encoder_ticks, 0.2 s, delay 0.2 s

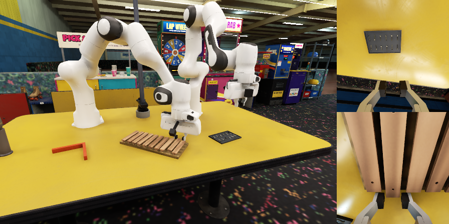R joints 58 39 -8 111 11 30 85, 454 110 28, -1 0 -100, -67 -74 0, 29. L joints -19 -5 13 148 2 37 2, 495 410 190, 0 0 -100, -18 98 0, 22. Camera 1155 -175 401, -91 29 -30, 30 95 1
2713,2497,1955,3310,2177,2393,3011,29,1830,1990,2194,3734,2071,2470,2073,22

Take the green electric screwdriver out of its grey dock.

2733,2501,1948,3306,2170,2394,3032,29,1830,1990,2194,3734,2072,2470,2072,22
